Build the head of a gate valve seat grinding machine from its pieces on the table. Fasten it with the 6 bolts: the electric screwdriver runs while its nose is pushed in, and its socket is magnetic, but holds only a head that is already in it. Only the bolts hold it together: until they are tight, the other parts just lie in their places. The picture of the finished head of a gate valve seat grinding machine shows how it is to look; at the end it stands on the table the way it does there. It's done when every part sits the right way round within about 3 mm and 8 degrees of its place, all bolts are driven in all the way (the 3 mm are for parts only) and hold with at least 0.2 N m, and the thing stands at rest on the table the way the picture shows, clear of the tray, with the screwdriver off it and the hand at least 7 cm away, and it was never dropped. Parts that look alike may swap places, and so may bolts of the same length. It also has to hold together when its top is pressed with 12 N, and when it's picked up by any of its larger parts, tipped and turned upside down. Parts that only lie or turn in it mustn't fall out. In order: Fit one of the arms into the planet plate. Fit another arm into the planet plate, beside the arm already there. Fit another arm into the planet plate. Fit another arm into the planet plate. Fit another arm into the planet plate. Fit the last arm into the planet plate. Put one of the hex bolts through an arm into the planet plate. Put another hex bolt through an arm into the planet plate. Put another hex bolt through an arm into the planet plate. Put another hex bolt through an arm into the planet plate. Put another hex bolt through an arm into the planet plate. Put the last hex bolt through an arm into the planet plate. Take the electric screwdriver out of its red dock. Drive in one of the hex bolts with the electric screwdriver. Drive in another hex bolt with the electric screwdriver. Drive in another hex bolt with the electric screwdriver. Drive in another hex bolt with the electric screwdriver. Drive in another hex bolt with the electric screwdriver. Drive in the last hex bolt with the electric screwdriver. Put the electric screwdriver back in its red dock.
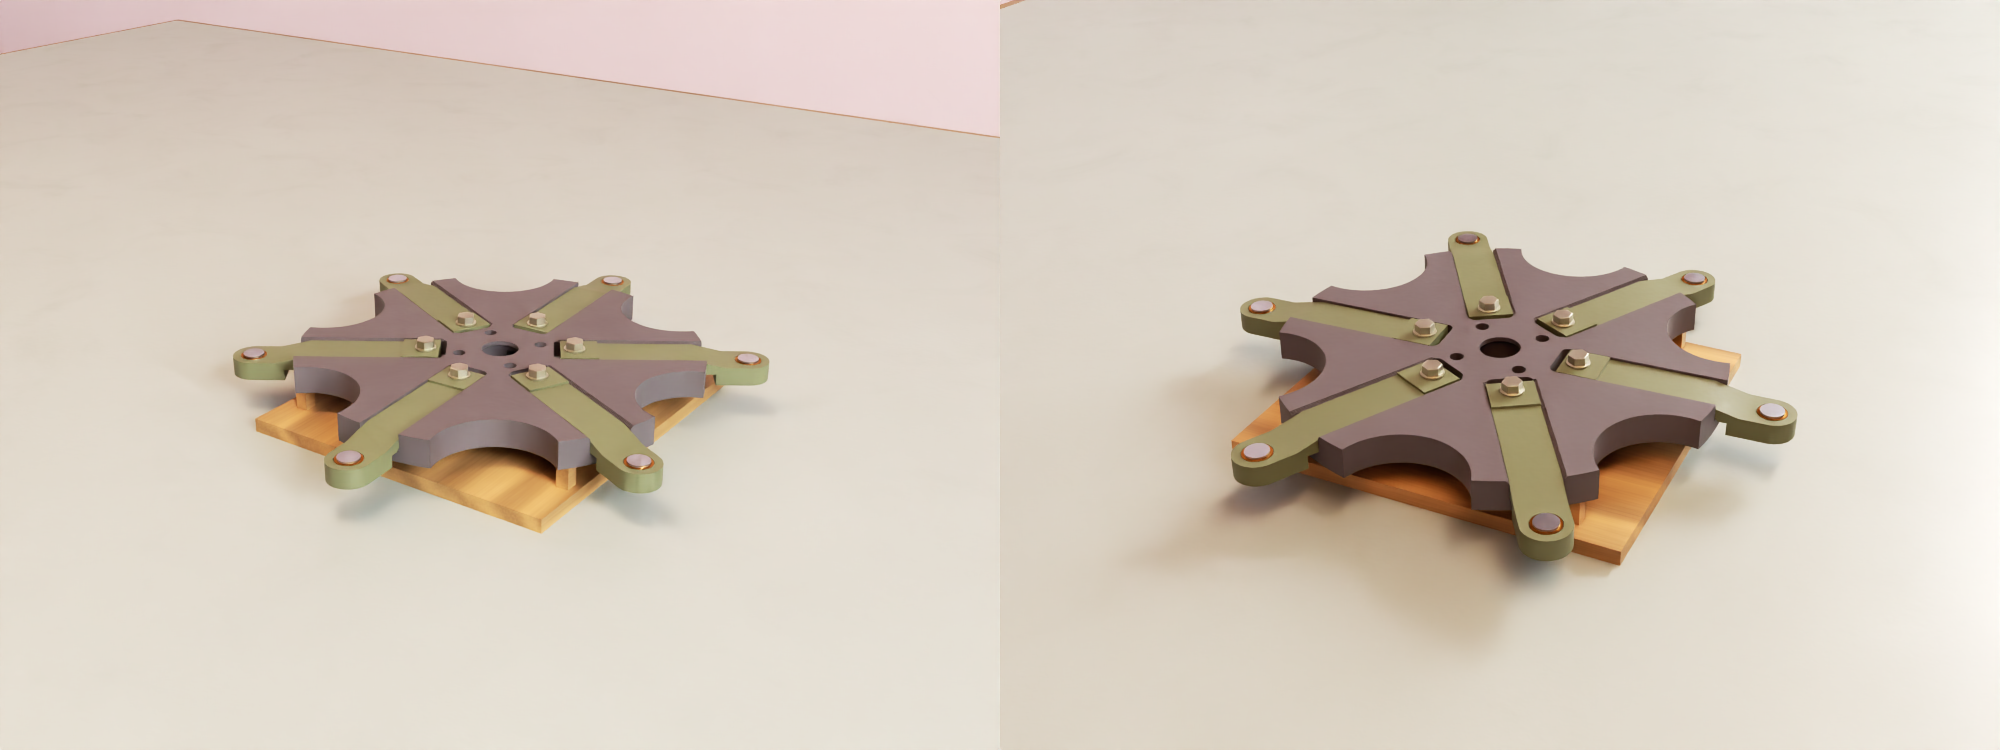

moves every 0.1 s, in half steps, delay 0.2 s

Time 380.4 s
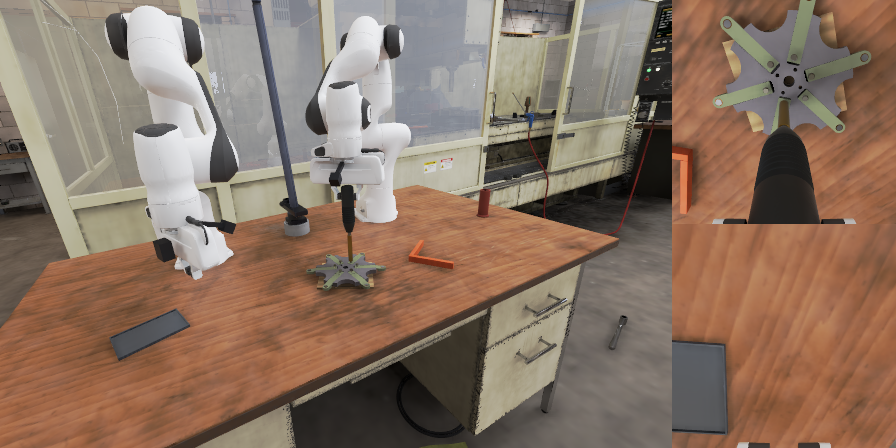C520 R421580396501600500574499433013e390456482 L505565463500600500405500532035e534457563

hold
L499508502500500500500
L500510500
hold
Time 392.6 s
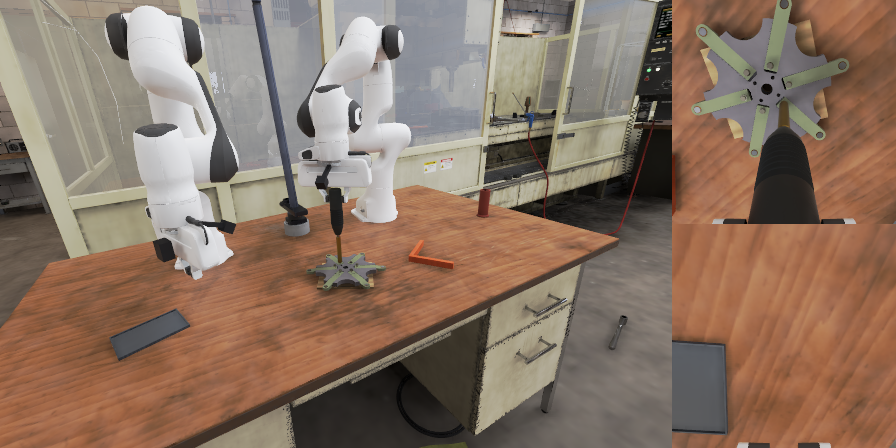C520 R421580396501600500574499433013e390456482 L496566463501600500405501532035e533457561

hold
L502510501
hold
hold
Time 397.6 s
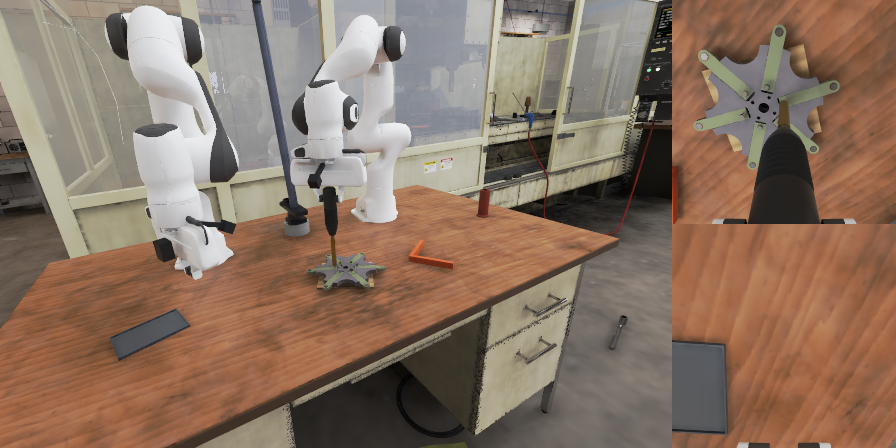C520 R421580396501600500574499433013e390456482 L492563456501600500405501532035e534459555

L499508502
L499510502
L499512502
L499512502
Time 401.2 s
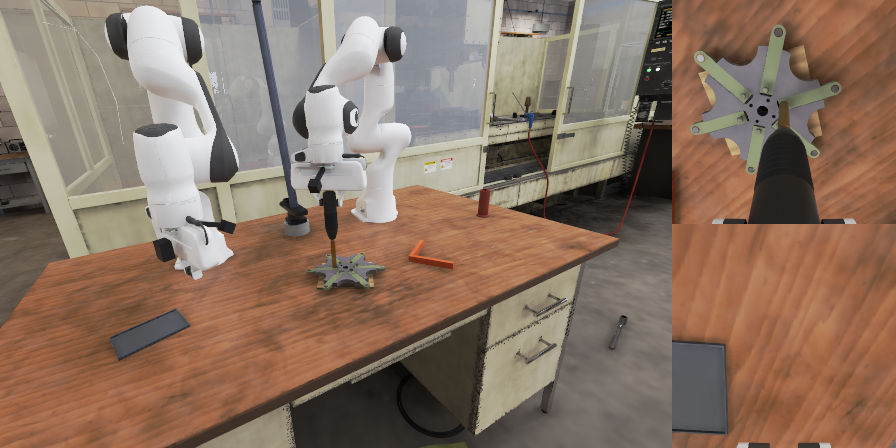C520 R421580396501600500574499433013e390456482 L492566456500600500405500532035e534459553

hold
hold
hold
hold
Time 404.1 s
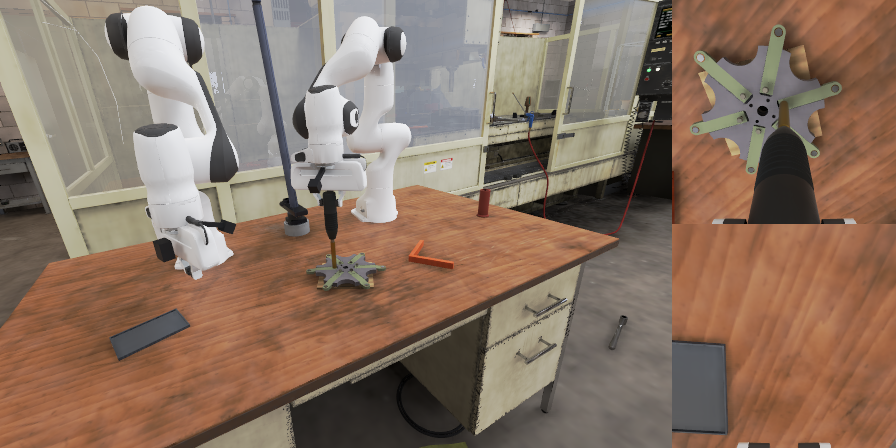C520 R421580396501600500574499433013e390456482 L492566456500600500405500532035e534459553

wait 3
L499500502
L499484502
L505474497
L512472487
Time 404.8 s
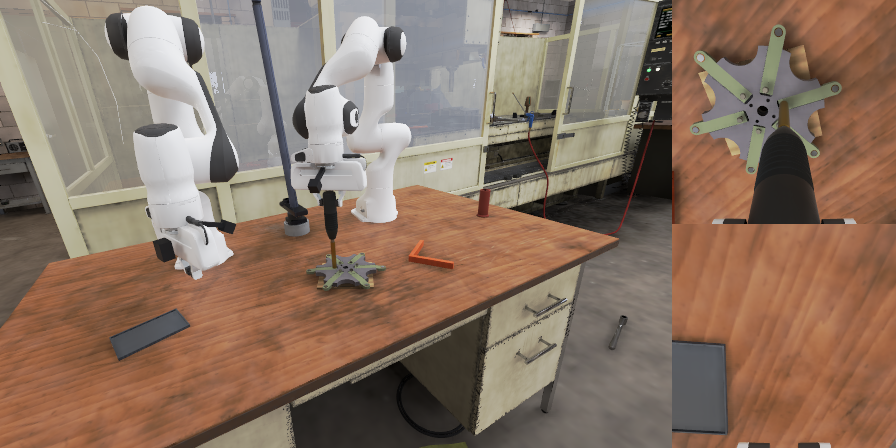C520 R421580396501600500574499433013e390456482 L492566456500600500405500532035e534459554

L518478480
L518488478
L516496481
L510502488
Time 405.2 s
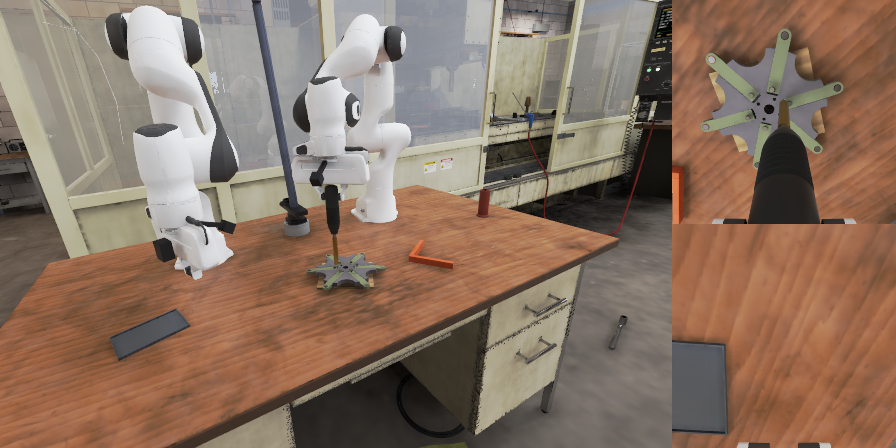C520 R421580396501600500574499433013e390456482 L495561454500600500405500532035e534459554

L504502495
L501500498
hold
hold
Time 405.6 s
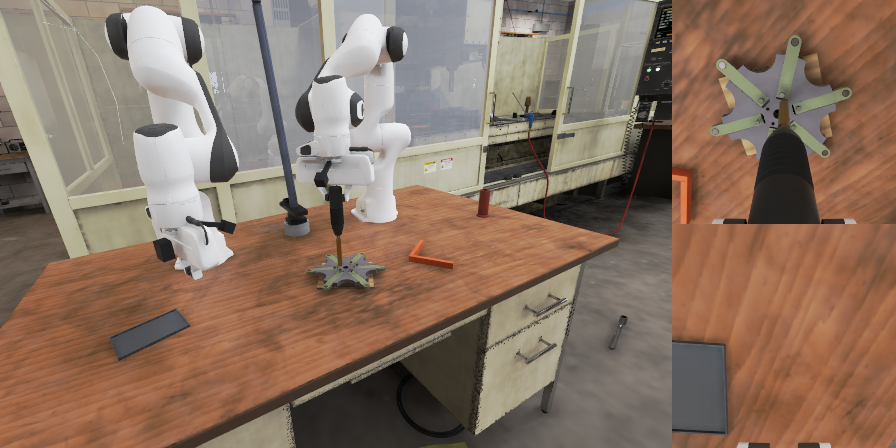C520 R421580396501600500574499433013e390456482 L497562452500600500405500532035e535459552

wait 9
L501498498
L498500493
L497500489
L496502491
L499502496
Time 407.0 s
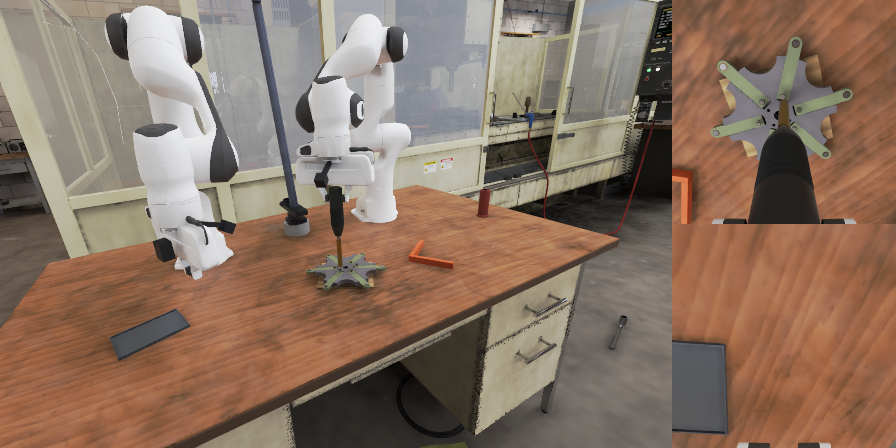C520 R421580396501600500574499433013e390456482 L496562451500600500405500532035e535460551

L501502498
L500502500
L500504500
L500504500
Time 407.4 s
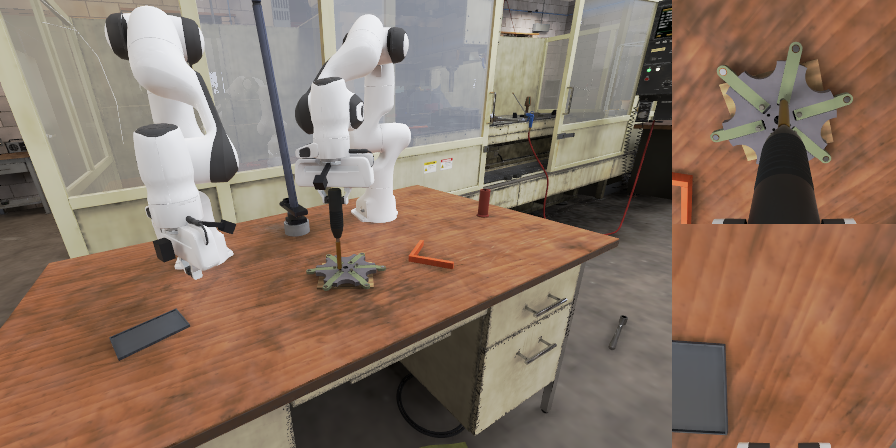C520 R421580396501600500574499433013e390456482 L496563450500600500405500532035e535460550

L499504502
L499506502
L501508502
L501510502
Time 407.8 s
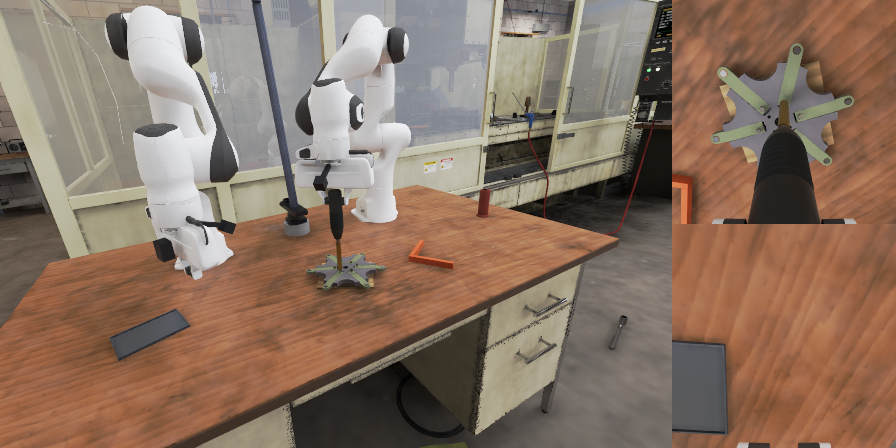C520 R421580396501600500574499433013e390456482 L496563450500600499405501532035e535460550

L501510502
L499512502
L499512502
L499512502
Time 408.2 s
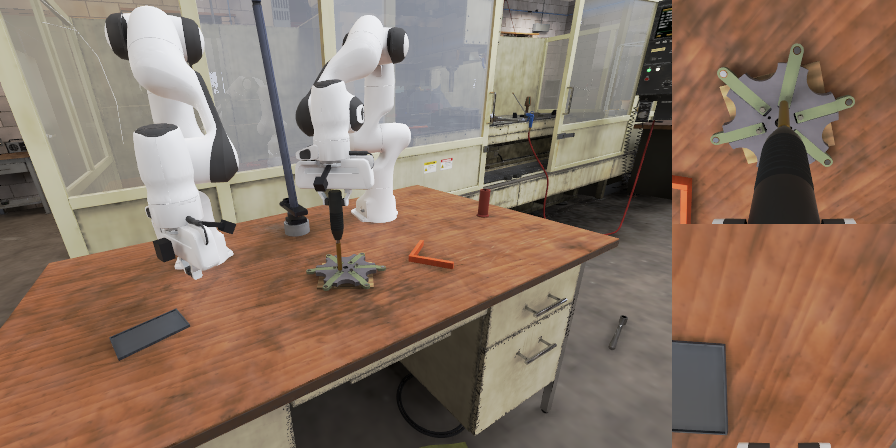C520 R421580396501600500574499433013e390456482 L496564450500600499405501532035e535460550

hold
L499512502
L499514502
hold
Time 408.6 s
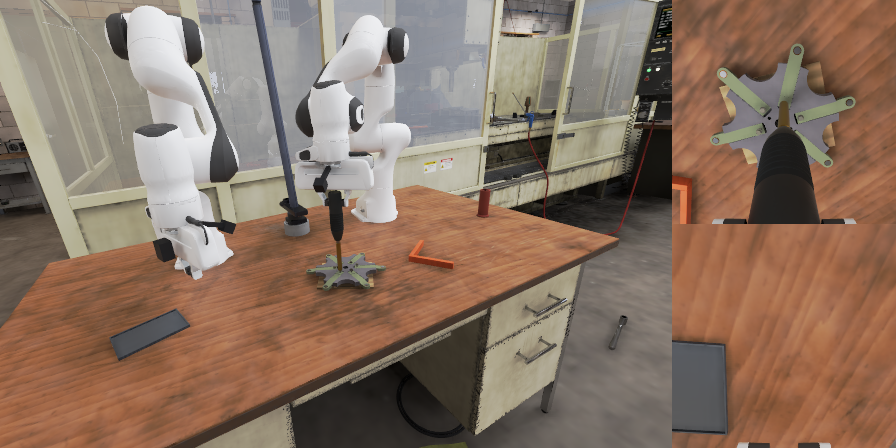C520 R421580396501600500574499433013e390456482 L496564449501600499405501532035e535461549

L501516502
hold
L501518502
hold
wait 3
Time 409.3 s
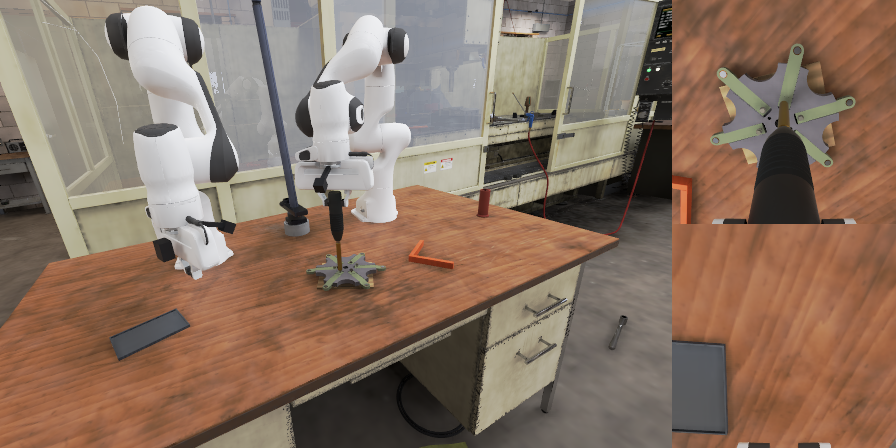C520 R421580396501600500574499433013e390456482 L496564449501600499405501532035e535461549

hold
hold
L501520504
hold
L501520502
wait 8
L501522504
hold
L500498500500500500500
hold
hold
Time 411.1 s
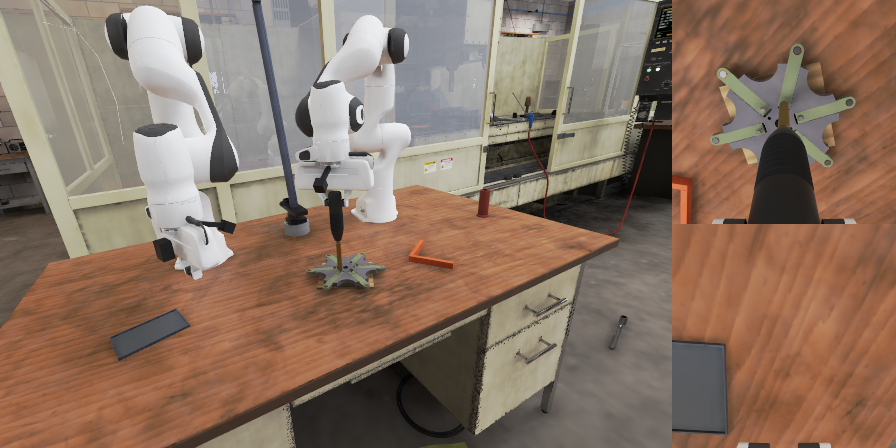C520 R421580396501600500574499433013e390456482 L496564449501600499405501532035e535461549

hold
hold
hold
hold
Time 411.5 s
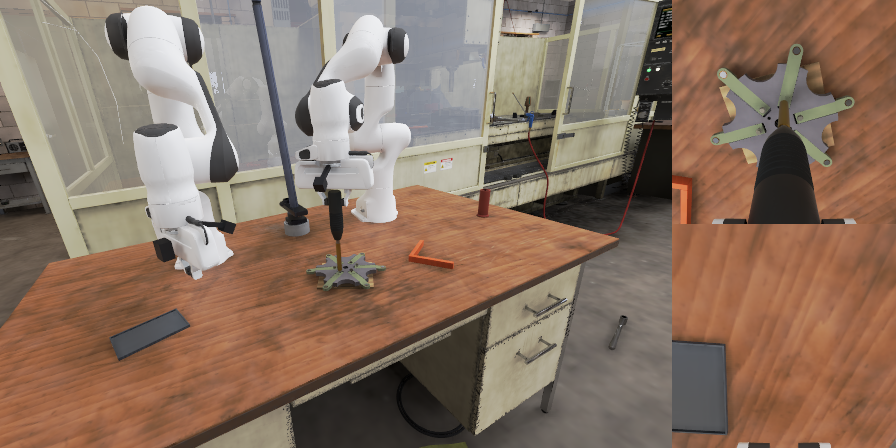C520 R421580396501600500574499433013e390456482 L496564449501600499405501532035e535461549

hold
hold
L502496501
L501492502
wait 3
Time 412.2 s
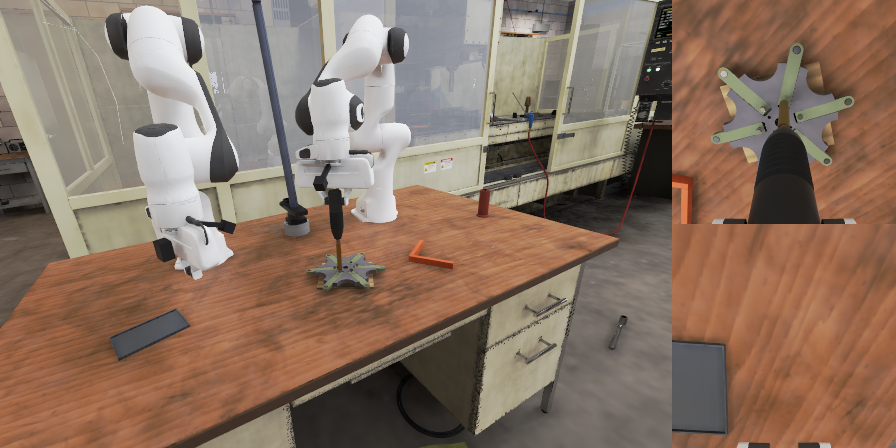C520 R421580396501600500574499433013e390456482 L496563449501600500405501532035e535460550

hold
hold
hold
hold
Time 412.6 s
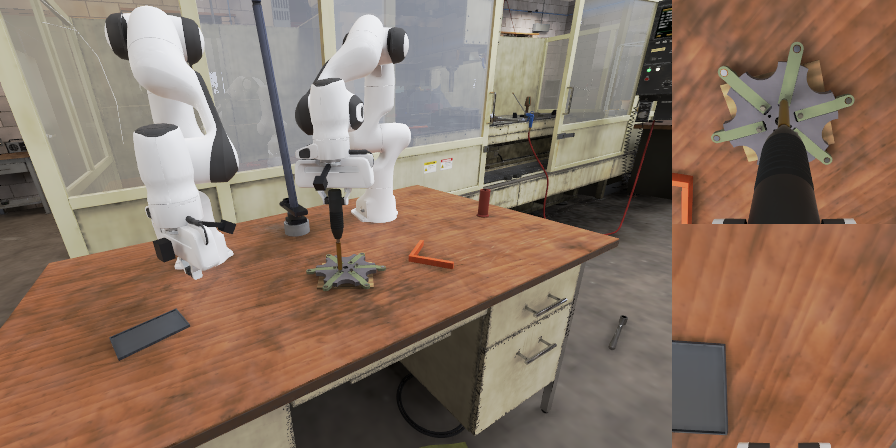C520 R421580396501600500574499433013e390456482 L496563449501600500405501532035e535460550

hold
hold
hold
hold
hold
L498496499
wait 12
L499496502
hold
hold
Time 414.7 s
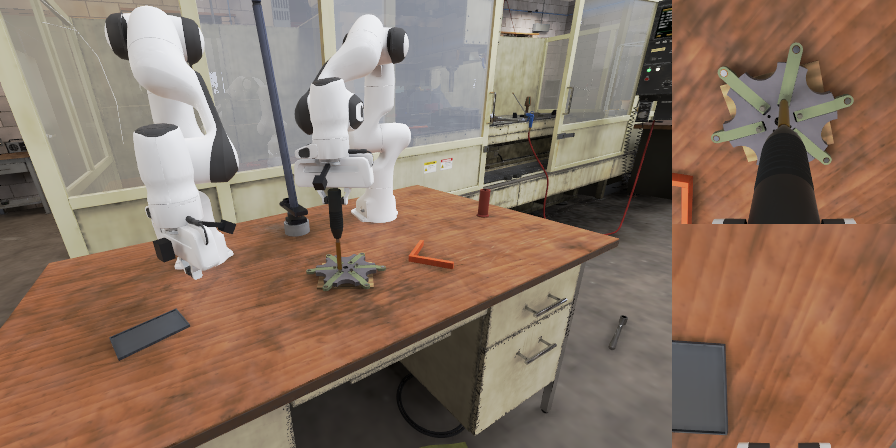C520 R421580396501600500574499433013e390456482 L496563449501600500405501532035e535460550

L501498502
hold
L500498500
hold
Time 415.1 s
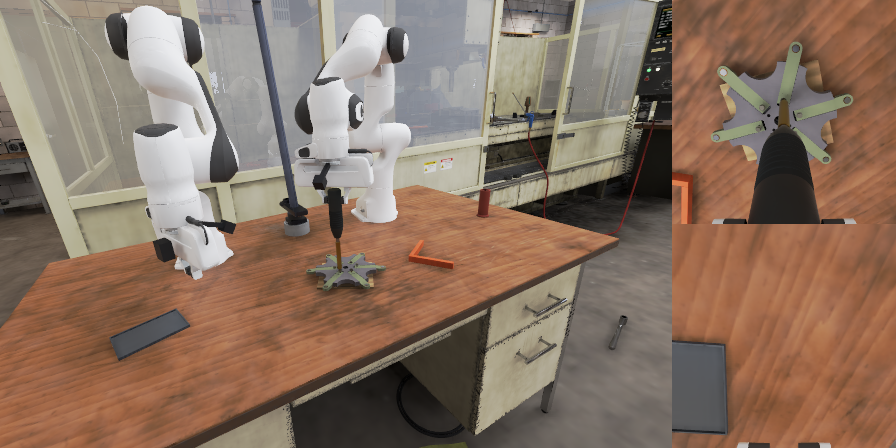C520 R421580396501600500574499433013e390456482 L496563450501600500405501532035e535460550

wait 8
L500500500
L500502500
L500504500
L500502500
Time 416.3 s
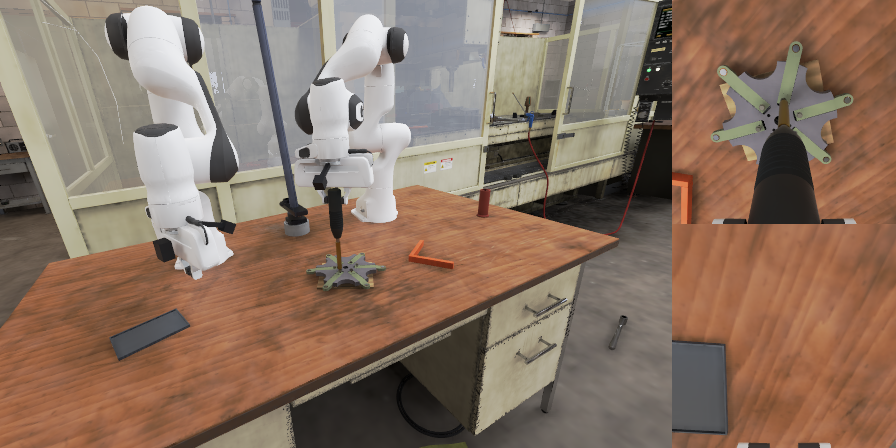C520 R421580396501600500574499433013e390456482 L496563450501600500405501532035e535460550

L499504502
L499506502
L499508502
L500510500
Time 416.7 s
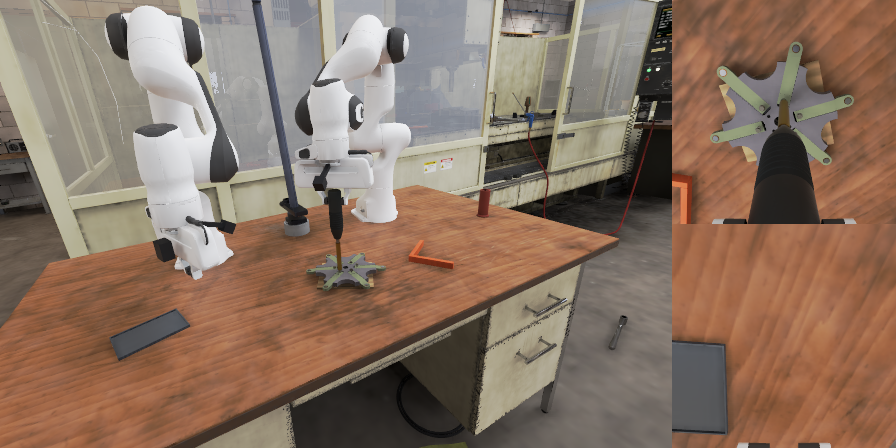C520 R421580396501600500574499433013e390456482 L496563450501600499405501532035e535460550

L500512500
L501512502
L501512502
L502512501
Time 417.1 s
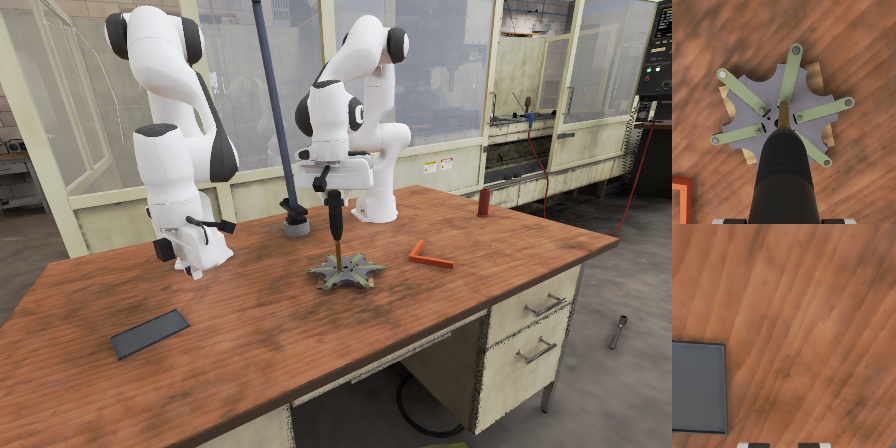C520 R421580396501600500574499433013e390456482 L496564450500600499405501532035e535460549

hold
L502510501
hold
hold
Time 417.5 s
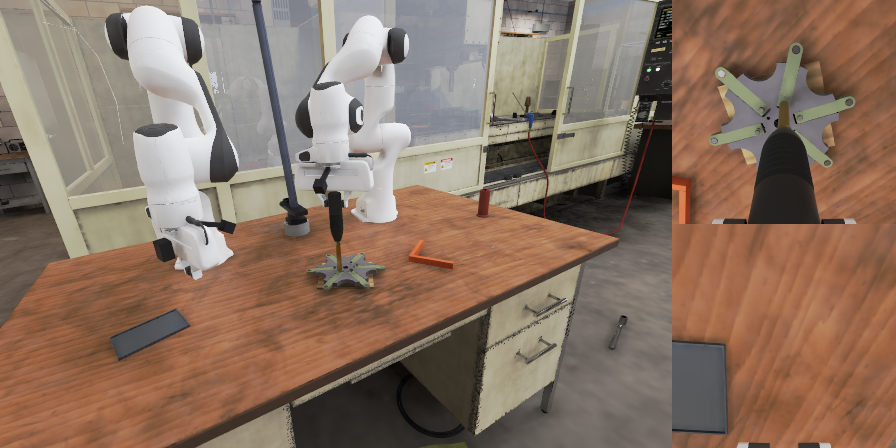C520 R421580396501600500574499433013e390456482 L496565449501600500405501532035e535461549

L501510502
hold
L499510502
hold
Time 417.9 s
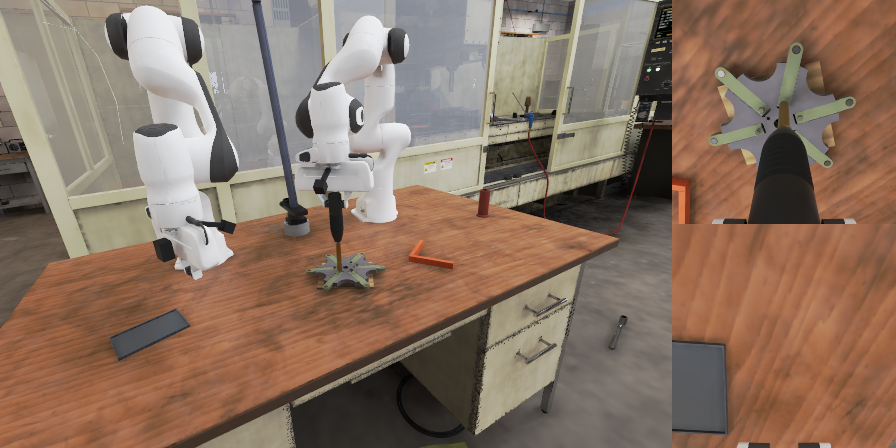C520 R421580396501600500574499433013e390456482 L496565450501600499405501532035e535461549

hold
hold
L501510502
hold
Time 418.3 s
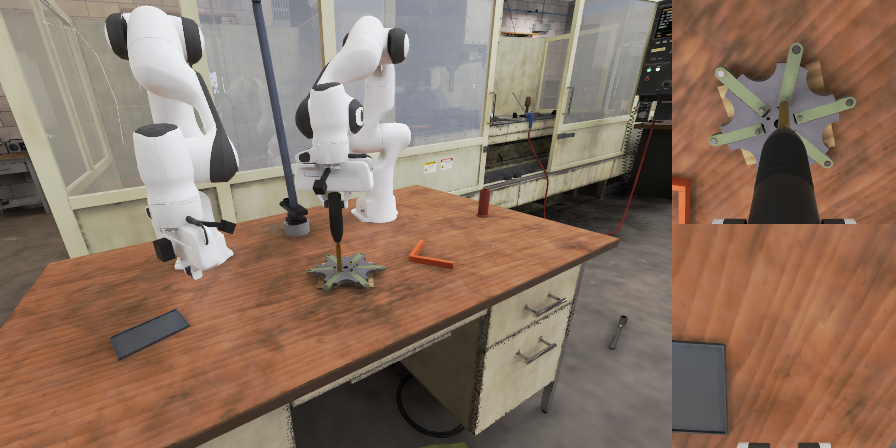C520 R421580396501600500574499433013e390456482 L496565450501600499405501532035e535461549

hold
hold
L499510502
hold
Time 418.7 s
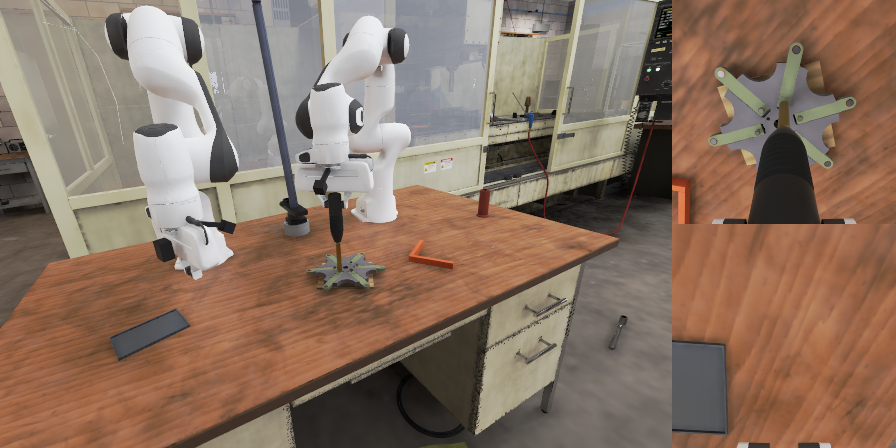C520 R421580396501600500574499433013e390456482 L496566450501600499405501532035e535461549

hold
hold
L502510501
hold
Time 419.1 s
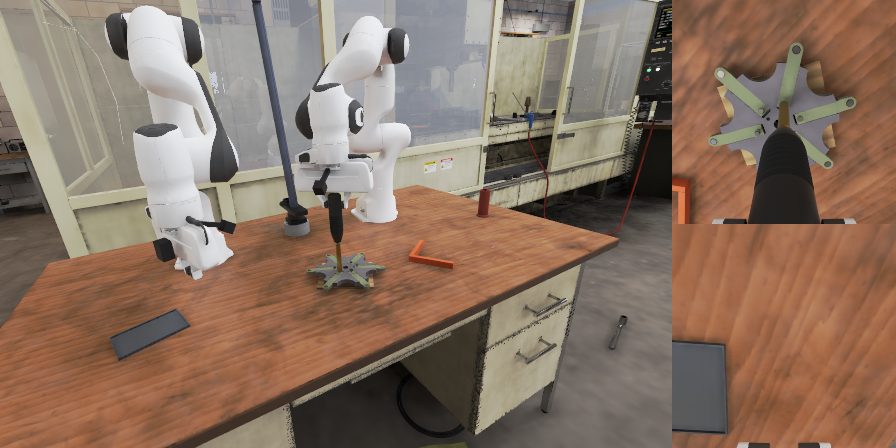C520 R421580396501600500574499433013e390456482 L496566450501600499405501532035e535461548

hold
hold
hold
hold
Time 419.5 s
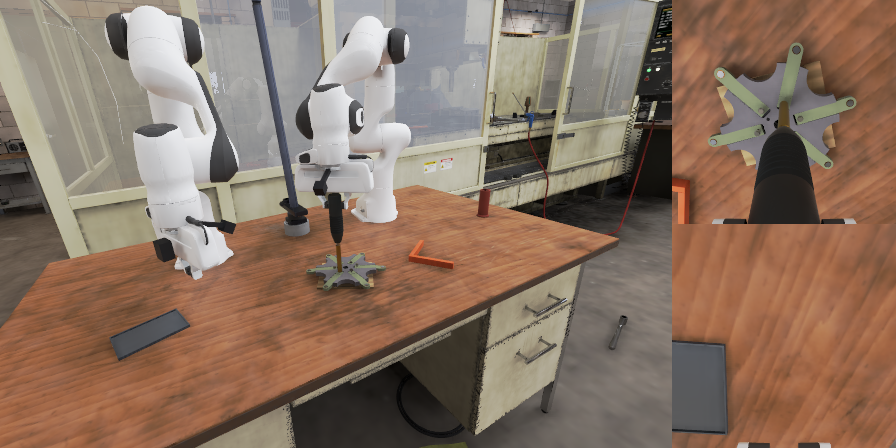C520 R421580396501600500574499433013e390456482 L496566449501600500405501532035e535461548

hold
L501508502
hold
hold
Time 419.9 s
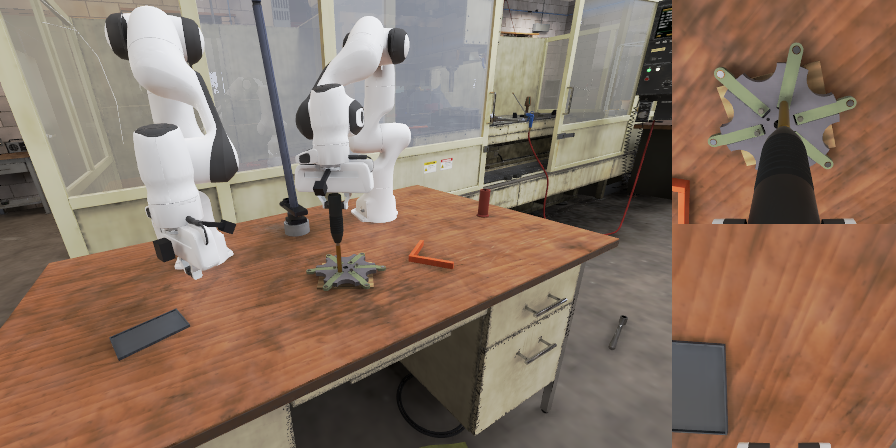C520 R421580396501600500574499433013e390456482 L496566449501600500405501532035e535461548

hold
hold
hold
hold
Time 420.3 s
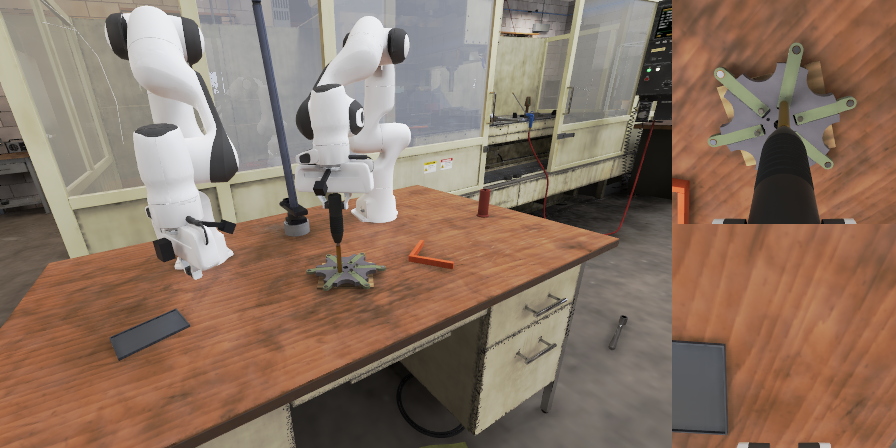C520 R421580396501600500574499433013e390456482 L496566450501600499405501532035e535461548

hold
hold
L500510500
L499508502
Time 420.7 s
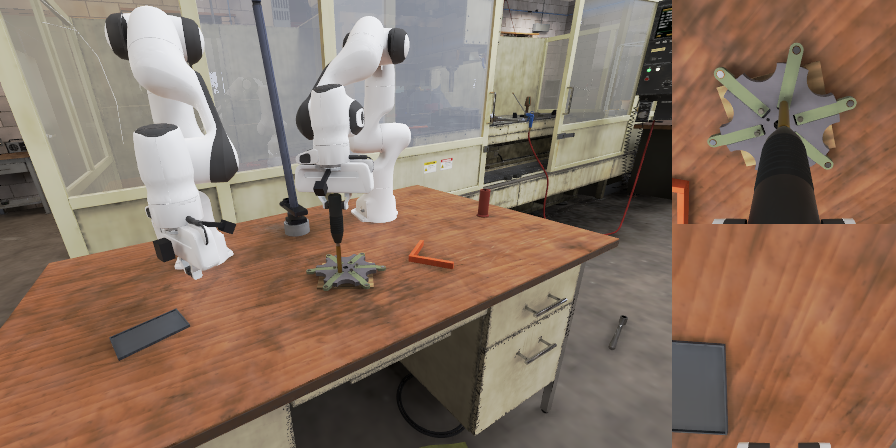C520 R421580396501600500574499433013e390456482 L496566450500600499405501531035e535461548

hold
L501504502
L502492501
L502478501
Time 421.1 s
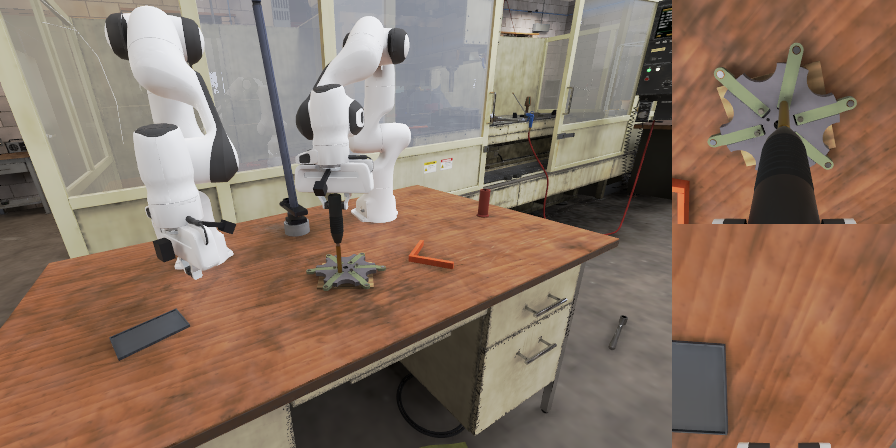C520 R421580396501600500574499433013e390456482 L496566450501600499405501532035e535461548

L513474504
L528472506
L535482508
L531492507
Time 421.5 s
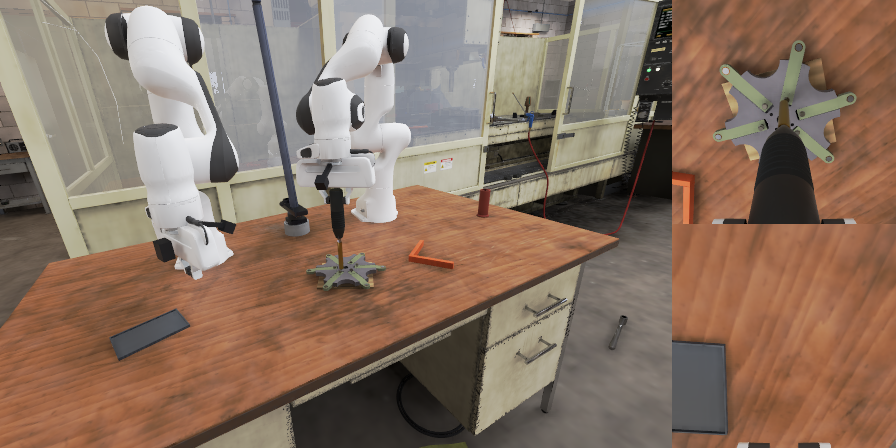C520 R421580396501600500574499433013e390456482 L499562450501600499405501532035e535460552

L522498504
L512502501
L504502501
L502500501
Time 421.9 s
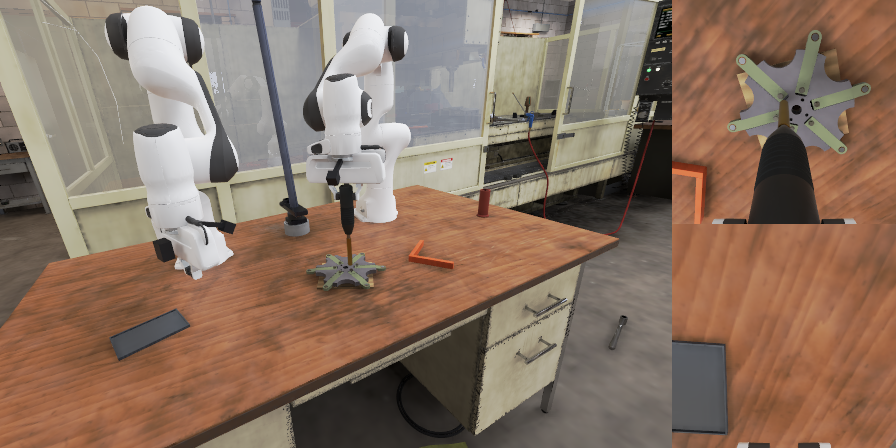C520 R421580396501600500574499433013e390456482 L504561451501600499405501532035e536459554

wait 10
L501498498
L500498494
L499498489
L499500489
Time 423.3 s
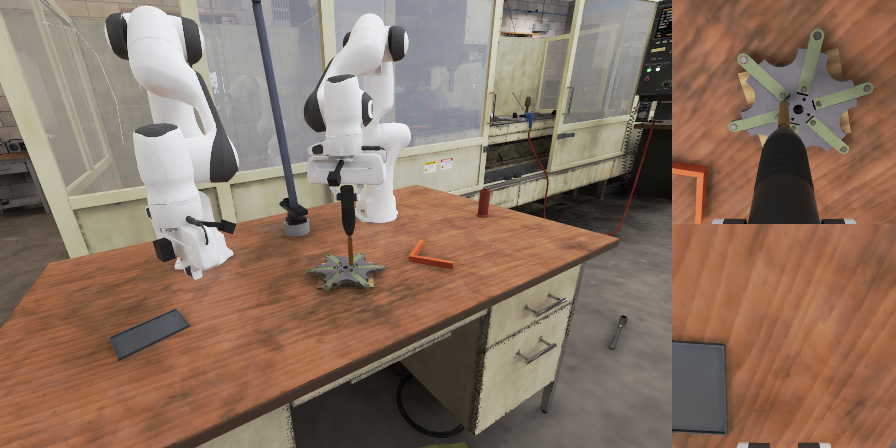C520 R421580396501600500574499433013e390456482 L504562451501600500405501532035e536459554

L500500492
L501500496
L501502498
L500504500
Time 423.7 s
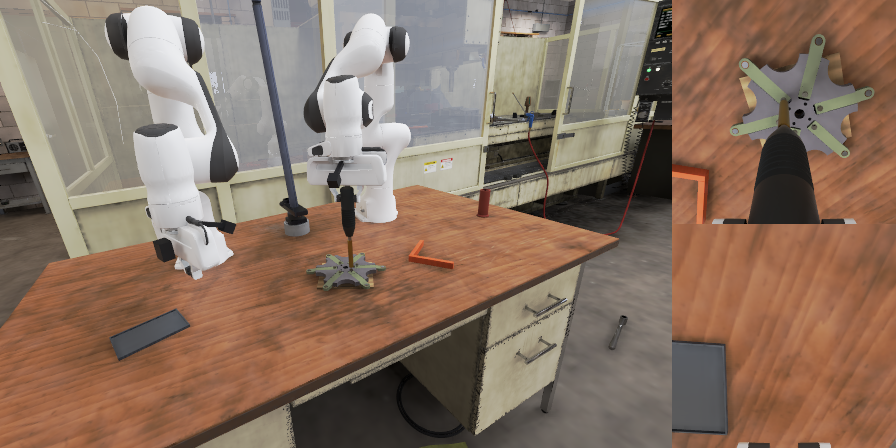C520 R421580396501600500574499433013e390456482 L504562449501600500405501532035e536459552

L499504502
L499502502
L498502501
L498502501
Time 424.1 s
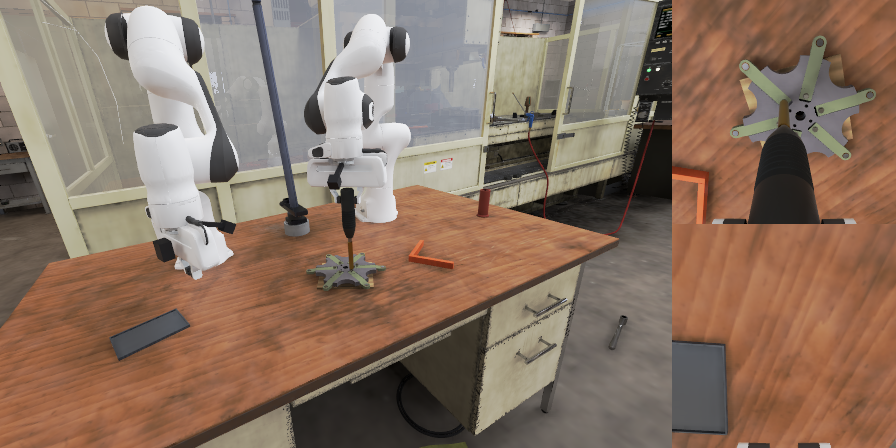C520 R421580396501600500574499433013e390456482 L504563449501600500405501532035e536460552

L499504502
L499506502
L500510500
L500510500
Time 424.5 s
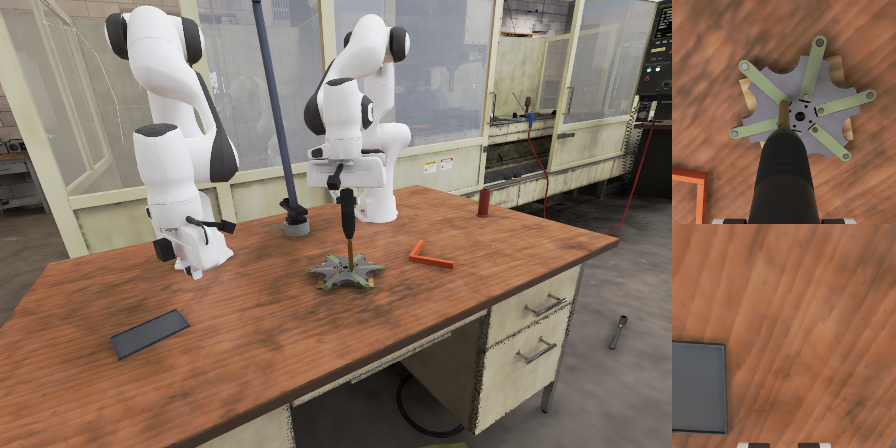C520 R421580396501600500574499433013e390456482 L504563449501600499405501532035e536460551

L501510502
L501510502
L500508500
L500508500
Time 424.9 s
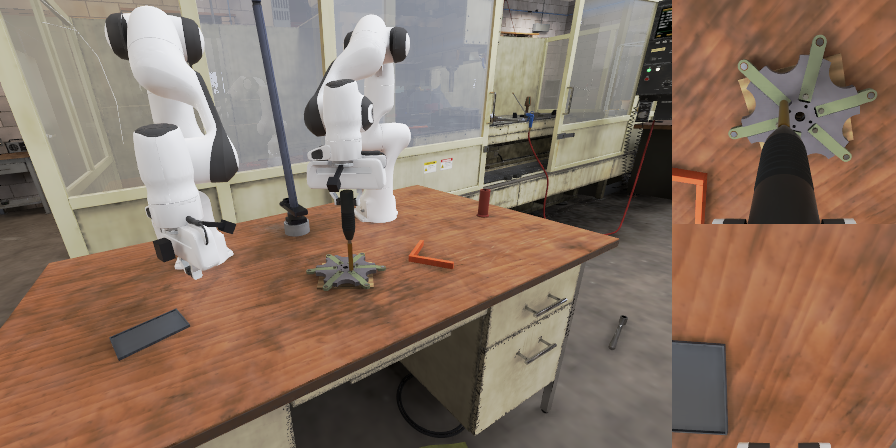C520 R421580396501600500574499433013e390456482 L504565449501600500405501532035e536460551

L501508502
L501508502
L502508501
hold
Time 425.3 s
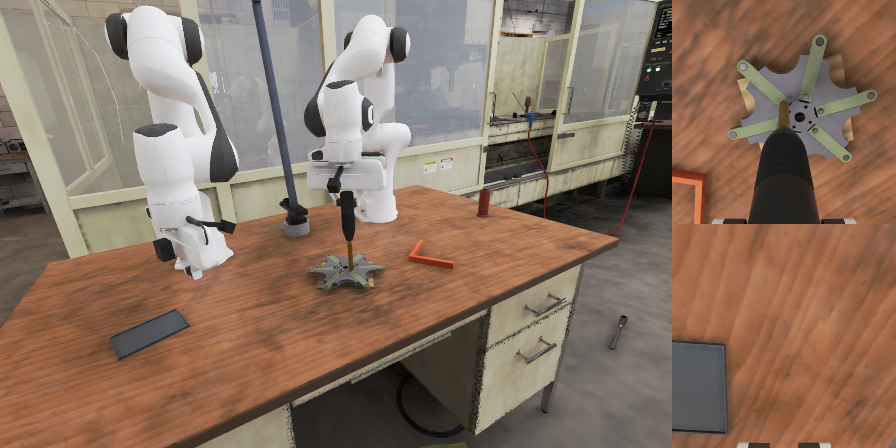C520 R421580396501600500574499433013e390456482 L504565449501600500405501532035e536460551

L502508501
hold
L500508500
hold
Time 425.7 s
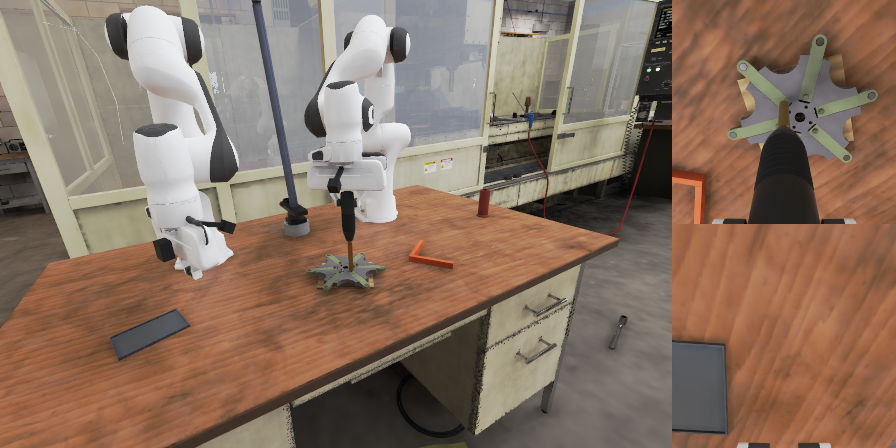C520 R421580396501600500574499433013e390456482 L504565449501600500405501532035e536460550

hold
L502508501
hold
L500508500
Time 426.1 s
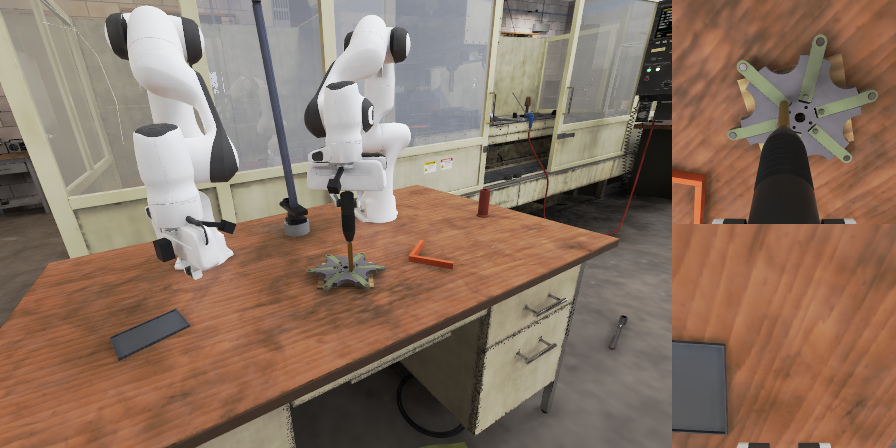C520 R421580396501600500574499433013e390456482 L504565449501600500405501532035e536460550

L500508500
hold
hold
hold
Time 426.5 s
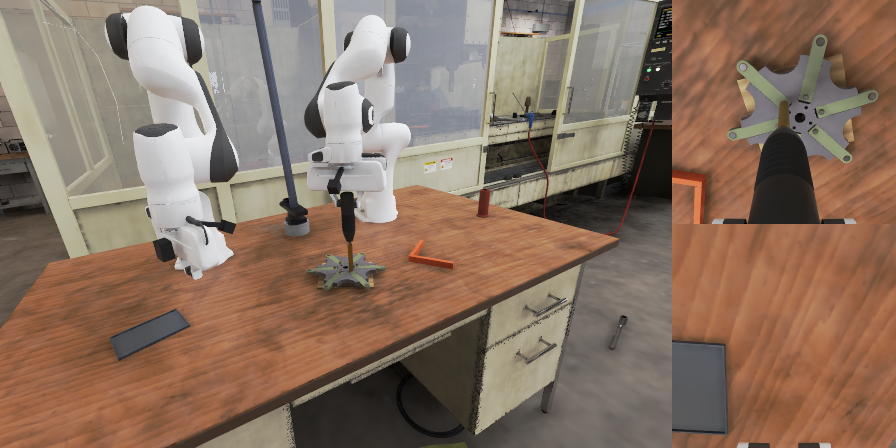C520 R421580396501600500574499433013e390456482 L504566449501600500405501532035e536460550

L501508502
hold
hold
hold
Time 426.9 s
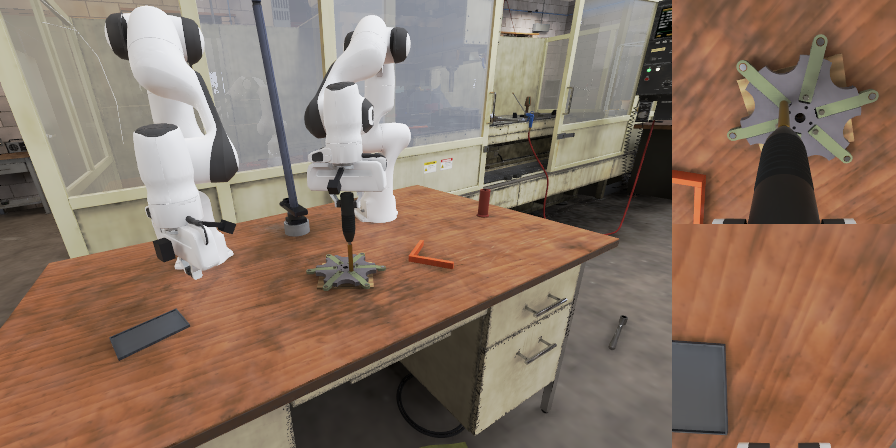C520 R421580396501600500574499433013e390456482 L504566449501600500405501532035e536460550

hold
hold
L502508501
hold
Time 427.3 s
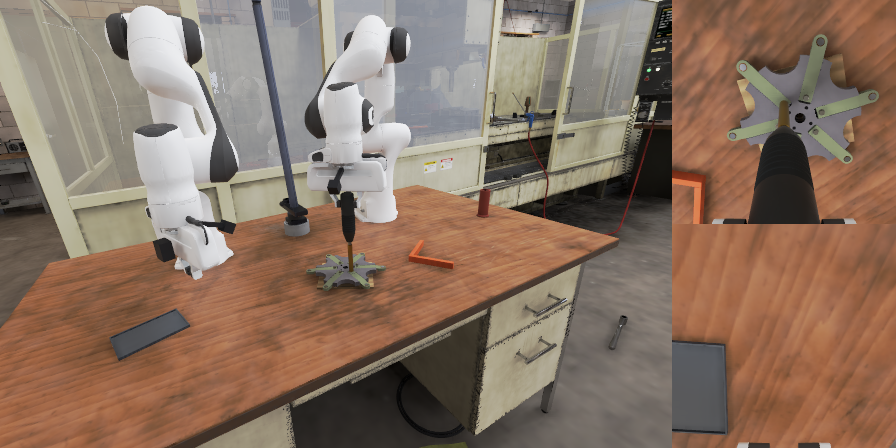C520 R421580396501600500574499433013e390456482 L504566449501600500405501532035e536460550

hold
hold
hold
hold
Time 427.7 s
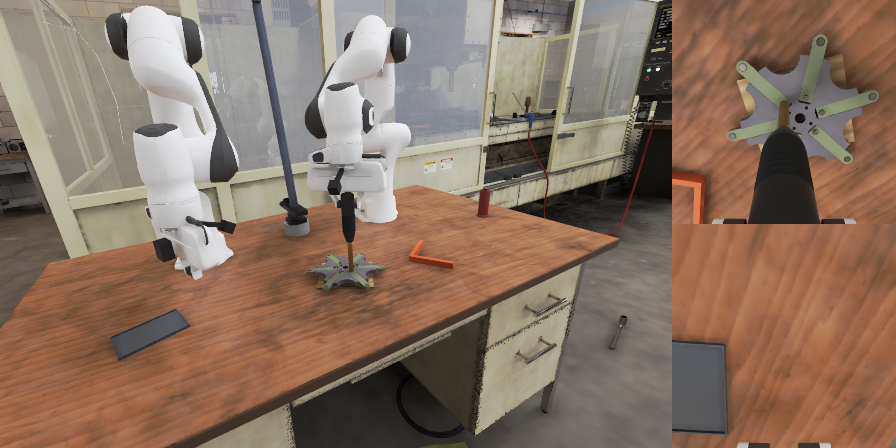C520 R421580396501600500574499433013e390456482 L504566449501600500405501532035e536460550

hold
hold
hold
hold
